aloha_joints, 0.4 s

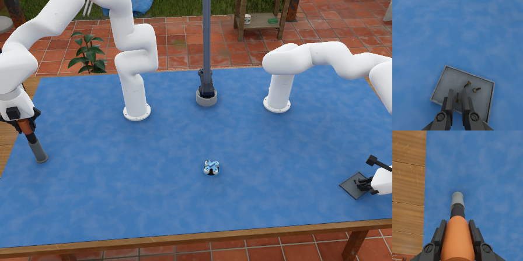R joints 8 -2 -63 125 -3 56 -63, 315 -702 190, 0 0 -100, -17 98 0, 38. L joints -34 61 13 58 3 97 -156, 572 523 40, -40 -45 -80, -75 66 0, 14. Camera 1238 -154 1045, -70 6 -71, 8 100 0
[-0.588, 1.059, 0.234, 1.005, 0.053, 1.685, -2.717, 0.15, 0.147, -0.042, -1.107, 2.177, -0.046, 0.983, -1.108, 0.42]

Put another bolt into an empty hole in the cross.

[-0.592, 1.052, 0.235, 1.037, 0.057, 1.658, -2.713, 0.15, 0.147, -0.042, -1.107, 2.177, -0.047, 0.983, -1.108, 0.31]
